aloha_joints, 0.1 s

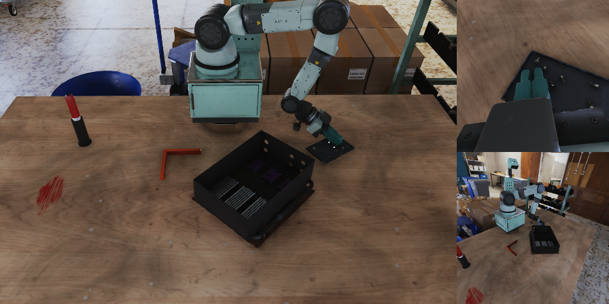R joints -73 71 -2 129 3 -75 3, 157 407 21, 30 76 -57, 93 -37 0, 6. Camera 1176 1 897, -74 1 -67, 1 100 0
[-1.283, 1.235, -0.032, 2.256, 0.051, -1.313, 0.054, 0.06]

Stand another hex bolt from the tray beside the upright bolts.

[-1.282, 1.235, -0.032, 2.256, 0.051, -1.313, 0.053, 0.05]
